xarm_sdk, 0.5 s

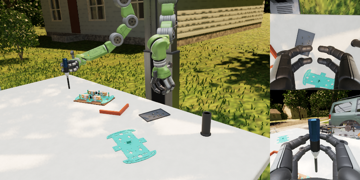R 592 -248 224, 84 54 -1, 54 -84 -2, 21, tips 18 -19 145, 18 18 144, -18 19 145, -18 -18 145. L 458 413 148, -16 2 -99, 10 100 1, 12, tips 18 14 130, 18 -14 131, -18 -14 130, -18 14 130. Base. Camera 1355 1029 550, -70 -63 -33, -66 75 -5
right.set_servo_cartesian([592.4, -247.6, 224.5, -121.2, -89.0, -26.4])
right.set_gripper_position(141)
right.move_thumb(18.3, -18.9, 144.7)
right.move_index(18.4, 18.0, 144.3)
right.move_middle(-18.4, 18.5, 144.7)
right.move_ring(-18.4, -18.3, 144.5)
left.set_servo_cartesian([458.2, 412.7, 148.3, 179.7, -9.1, 174.5])
left.set_gripper_position(83)
left.move_thumb(18.4, 14.2, 130.3)
left.move_index(18.4, -14.0, 130.7)
left.move_middle(-18.4, -14.2, 130.2)
left.move_ring(-18.4, 14.3, 130.3)
base.move(0.0, 0.0, 0.0)

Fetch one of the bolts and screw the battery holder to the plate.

right.set_servo_cartesian([592.7, -244.9, 225.4, -132.0, -89.1, -15.6])
right.set_gripper_position(41)
right.move_thumb(18.4, 4.1, 134.5)
right.move_index(18.4, -16.7, 125.5)
right.move_middle(-18.4, -17.7, 124.1)
right.move_ring(-18.4, 17.7, 123.6)
left.set_servo_cartesian([458.2, 415.0, 147.2, 179.9, -9.0, 174.5])
left.move_thumb(18.4, 14.6, 130.2)
left.move_index(18.4, -14.3, 130.1)
left.move_middle(-18.4, -14.5, 130.3)
left.move_ring(-18.4, 14.5, 130.2)
base.move(-32.2, -38.7, -6.9)
